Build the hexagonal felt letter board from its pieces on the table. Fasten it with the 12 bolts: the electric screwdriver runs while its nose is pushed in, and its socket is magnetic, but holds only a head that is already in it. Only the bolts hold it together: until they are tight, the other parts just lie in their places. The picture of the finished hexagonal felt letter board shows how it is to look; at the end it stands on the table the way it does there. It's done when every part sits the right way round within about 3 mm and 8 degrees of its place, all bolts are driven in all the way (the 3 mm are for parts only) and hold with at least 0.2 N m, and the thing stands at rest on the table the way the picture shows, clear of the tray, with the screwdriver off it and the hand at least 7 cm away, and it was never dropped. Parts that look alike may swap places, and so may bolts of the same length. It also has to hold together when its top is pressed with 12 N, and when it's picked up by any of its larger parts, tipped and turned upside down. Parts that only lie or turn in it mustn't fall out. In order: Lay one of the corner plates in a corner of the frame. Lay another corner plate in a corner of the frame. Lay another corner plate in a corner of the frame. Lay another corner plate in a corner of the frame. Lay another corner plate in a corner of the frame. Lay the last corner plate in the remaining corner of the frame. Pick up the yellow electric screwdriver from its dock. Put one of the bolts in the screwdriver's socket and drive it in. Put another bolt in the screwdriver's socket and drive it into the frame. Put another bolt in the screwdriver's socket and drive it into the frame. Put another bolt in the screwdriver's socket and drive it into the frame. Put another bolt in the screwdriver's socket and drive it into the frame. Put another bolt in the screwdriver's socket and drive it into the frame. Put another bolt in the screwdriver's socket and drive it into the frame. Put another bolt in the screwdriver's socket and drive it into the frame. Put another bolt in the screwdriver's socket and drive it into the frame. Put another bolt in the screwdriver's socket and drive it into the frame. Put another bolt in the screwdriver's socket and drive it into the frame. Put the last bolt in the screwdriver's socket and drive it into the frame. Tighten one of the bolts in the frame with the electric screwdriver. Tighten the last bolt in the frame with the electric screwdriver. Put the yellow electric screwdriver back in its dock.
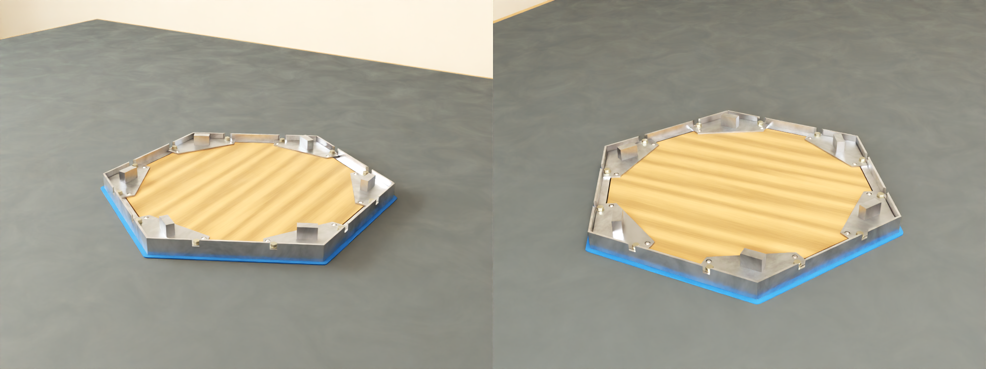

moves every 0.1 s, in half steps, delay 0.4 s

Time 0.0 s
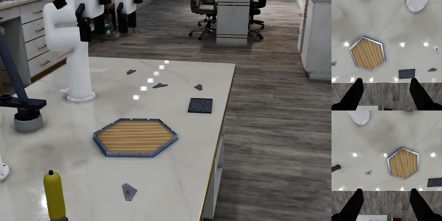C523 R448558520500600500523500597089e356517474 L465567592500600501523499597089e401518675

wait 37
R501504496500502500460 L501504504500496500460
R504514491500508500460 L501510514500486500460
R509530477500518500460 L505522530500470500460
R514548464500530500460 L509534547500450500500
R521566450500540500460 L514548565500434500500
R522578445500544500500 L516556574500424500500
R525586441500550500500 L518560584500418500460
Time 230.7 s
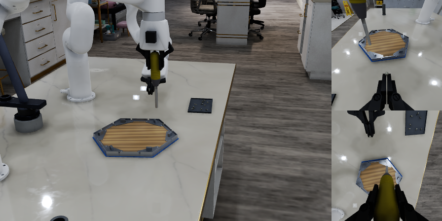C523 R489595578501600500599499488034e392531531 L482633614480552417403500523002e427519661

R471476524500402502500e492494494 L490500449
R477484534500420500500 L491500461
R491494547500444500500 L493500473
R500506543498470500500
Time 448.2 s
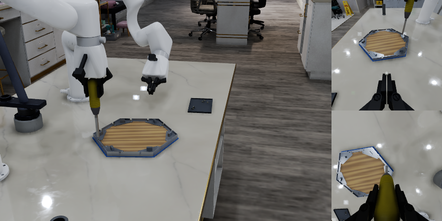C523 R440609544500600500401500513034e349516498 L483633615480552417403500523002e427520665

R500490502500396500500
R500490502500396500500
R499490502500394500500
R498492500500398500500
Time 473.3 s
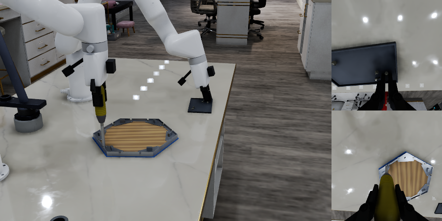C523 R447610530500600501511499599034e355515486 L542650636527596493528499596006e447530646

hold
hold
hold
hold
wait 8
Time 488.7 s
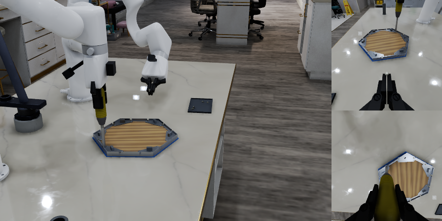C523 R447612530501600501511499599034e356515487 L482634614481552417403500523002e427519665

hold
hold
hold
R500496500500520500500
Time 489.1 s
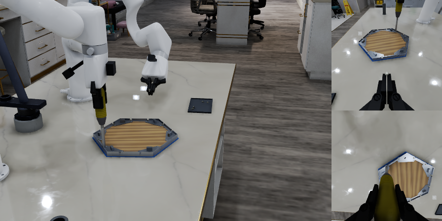C523 R447612530501600501511499599034e356515487 L482634614481552417403500523002e427519665

R500496498500562500500
R500496500500594500500
R498496500499606502500
R498496500499608502500
R498496499500608502500
R498496499500610502500
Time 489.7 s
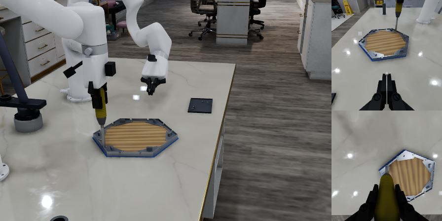C523 R447611530501600501540498592034e355515488 L482634614481552417403500523002e427519665

R498498500500610502500
R498498500499608502500
R498496500500608502500
R498496500500606502500
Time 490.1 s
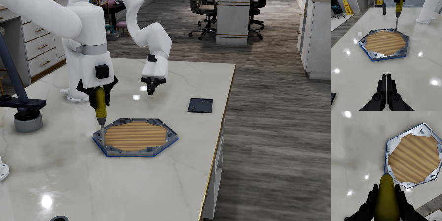C523 R447612530502600501589498545034e354515489 L482634614481552417403500523002e427519665

R498496500500608502500
R498496500500608502500
R498496500500610502500
R500496502500606502500e504500507
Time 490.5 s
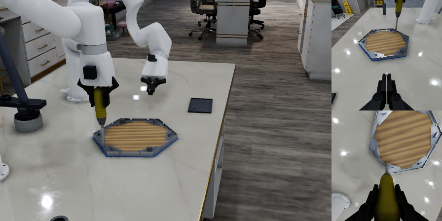C523 R447612530502600500594498466034e353515492 L482634614481552417403500523002e427519665

R500496502500608502500
R500498502500608502500
R500498500500606502500
R500498500502608500500
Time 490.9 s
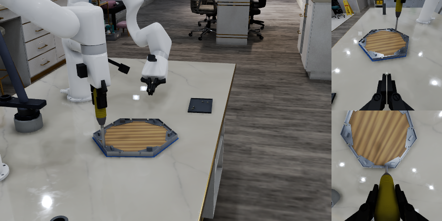C523 R447612529501600499541498409034e352516495 L482634614481552417403500523002e427519665

R500498500500608500500
R498498500500606500500
R500498498500608500500
R500500500500608500500
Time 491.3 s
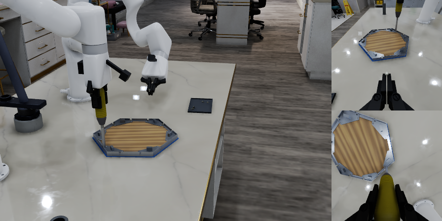C523 R447612529500600499453499412034e351516498 L482634614481552417403500523002e427519665

R500500500500608502500
R500500500500610500500
R500498498500606500500
R500500498498590500500
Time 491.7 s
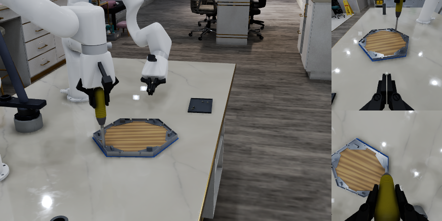C523 R447612529500600500407500463034e350516500 L482634614481552417403500523002e427519665

R500502498498546500500
R498508499498514500500
R498518499
hold
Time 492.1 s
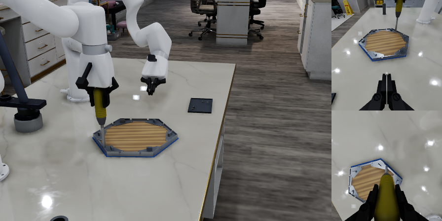C523 R447612529500600501412499548034e349517505 L482634614481552417403500523002e427519665

R500500500
R498494499
hold
hold
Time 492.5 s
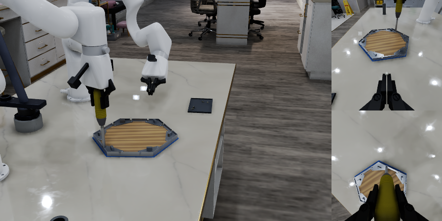C523 R447613530500600501419499559034e349517505 L482634614481552417403500523002e427519665

R500500500
hold
hold
hold
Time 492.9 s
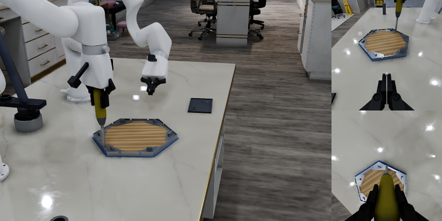C523 R447612530500600501419500559034e349517505 L482634614481552417403500523002e427519665

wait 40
R500496500
R500492500500496502500
R500486500500488502500
R502482500499472502500
R502484501498446500500
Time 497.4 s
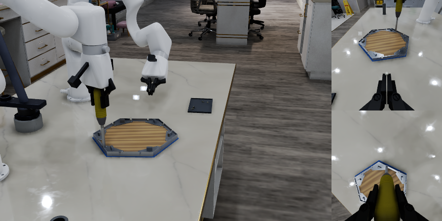C523 R447612530500600501419500559034e349517505 L482634614481552417403500523002e427519665

R502490501500422500500
R500490502502406500500
R500492500502398500500
R500492500500394500500
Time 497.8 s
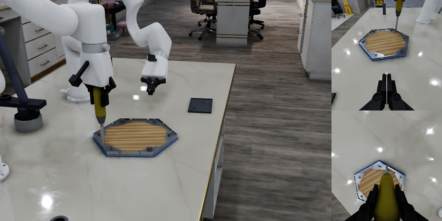C523 R447610529499600500413499550034e348517505 L482634614481552417403500523002e427519665

R500492500500394500500
R502490500500396500500
R502492500502392500500
R500494500502392500500
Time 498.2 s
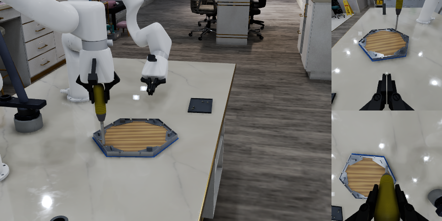C523 R447608529499600501401499487034e349517501 L482634614481552417403500523002e427519665

R500492500500394500500
R499492502500392498500
R500492502500394498500
R500492500500394500500
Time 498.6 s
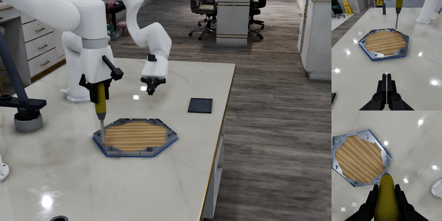C523 R448607529499600500440499420034e350516498 L482634614481552417403500523002e427519665

R502492500500392500500
R502492500502394500500
R500492500500392500500
R500492500500392500500
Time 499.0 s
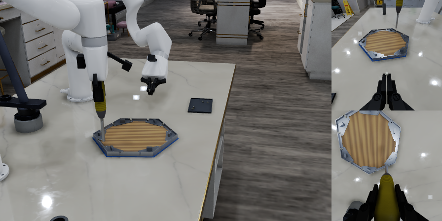C523 R448606530500600499524499403034e351516494 L482634614481552417403500523002e427519665

R500492502500392500500
R500494500500392500500
R500494500500392500500
R500492498500392500500
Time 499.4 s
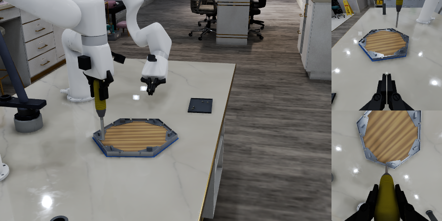C523 R448604530500600500586500449034e352516491 L482634614481552417403500523002e427519665

R500492500500394500500
R500492500500392500500
R503490505500394500500
R511488522502402500500
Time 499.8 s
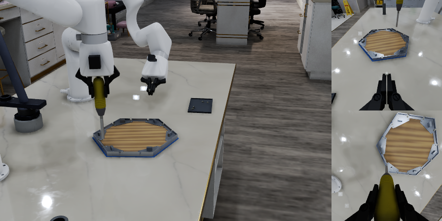C523 R448604530500600500599500517034e353515489 L482634614481552417403500523002e427519665

R523482544500418500500
R534476572500456500500
R545468594500484498500
R549466601
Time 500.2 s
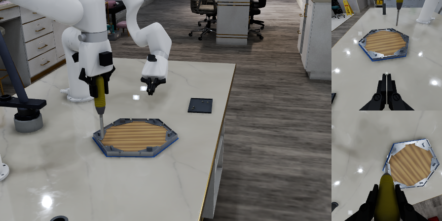C523 R448602531500600501550499587034e355515486 L482634614481552417403500523002e427519665

R550466597 L500500498
R550466597 L497500488
R551466599 L493500473
R553468598 L488500451
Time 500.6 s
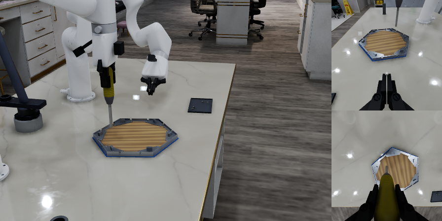C523 R454598544500600501523499597034e364514491 L482634614481552417403500523002e427519664

R550472595 L485500438
R544476590 L485500440
R541478585 L490498451
R531490575 L493498465
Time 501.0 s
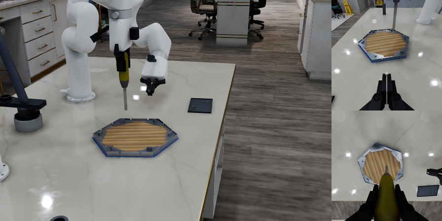C523 R465591565500600500523500597034e379516502 L482634611481552417403500523002e427519664

R520502557 L493498481
R513506536
R506504523
R503500512 L500500500
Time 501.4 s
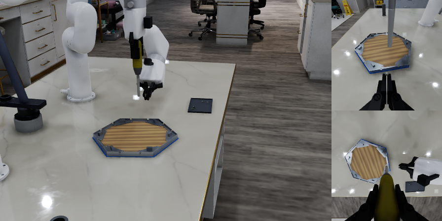C523 R475586586500600500523500597034e396526517 L479633598481552417403500523002e426519659

hold
hold
hold
hold
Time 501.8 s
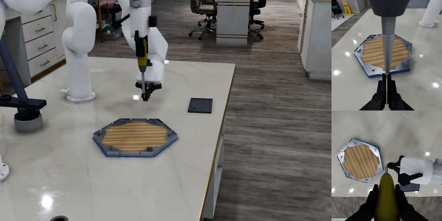C523 R477587593500600500523500597034e399529521 L478633597481552417403500523002e425518659

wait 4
R500500498
R501504496
R501506494
R501506496
R500504500
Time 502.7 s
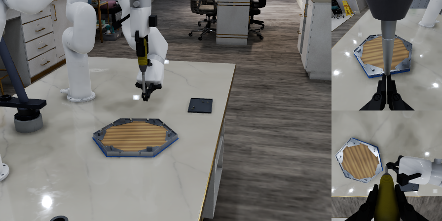C523 R477588594501600501523499597034e399529521 L478633597481552417403500523002e425518659

R500504500
R500504500500530500500
R500502498500572500500 L500498500
R498502499500596500500e488500511
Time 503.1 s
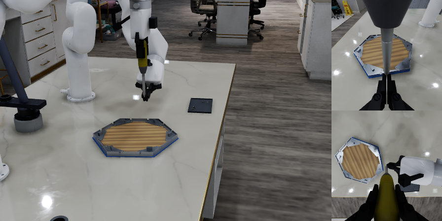C523 R477589593501600501523499597034e399528520 L478633597481552417403500523002e425518659

R498502499500600500500
R500502498500604500500
R501500498500602500500
R500500500500552500500
